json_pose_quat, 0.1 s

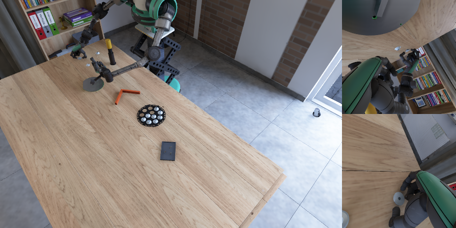R 551 -236 763, 0 0 -100, 77 -64 0, 25, tips 16 19 106, 17 74 108, 6 44 74, -10 40 66, -21 39 60. L 559 24 892, 0 -86 50, 17 49 85, 26, tips 16 -19 107, 16 -75 108, 6 -43 74, -10 -40 66, -21 -39 59. Base. Camera 1014 1315 1774, -45 -48 -75, -74 67 1
{"right": {"position": [0.551, -0.236, 0.763], "rotation": [0.001, 0.905, 0.425, 0.002], "gripper": 0.025, "thumb": [0.016, 0.019, 0.106], "index": [0.017, 0.074, 0.108], "middle": [0.006, 0.044, 0.074], "ring": [-0.010, 0.040, 0.066], "little": [-0.021, 0.039, 0.060]}, "left": {"position": [0.559, 0.024, 0.892], "rotation": [0.863, 0.497, 0.043, -0.076], "gripper": 0.026, "thumb": [0.016, -0.019, 0.107], "index": [0.016, -0.075, 0.108], "middle": [0.006, -0.043, 0.074], "ring": [-0.010, -0.040, 0.066], "little": [-0.021, -0.039, 0.059]}, "base": [0.000, 0.000, 0.000]}

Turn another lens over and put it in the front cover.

{"right": {"position": [0.552, -0.236, 0.763], "gripper": 0.020, "thumb": [0.016, 0.023, 0.106], "index": [0.017, 0.070, 0.106], "middle": [0.006, 0.044, 0.071], "ring": [-0.010, 0.040, 0.063], "little": [-0.021, 0.039, 0.058]}, "left": {"thumb": [0.016, -0.018, 0.107], "middle": [0.006, -0.044, 0.074], "little": [-0.021, -0.040, 0.059]}}
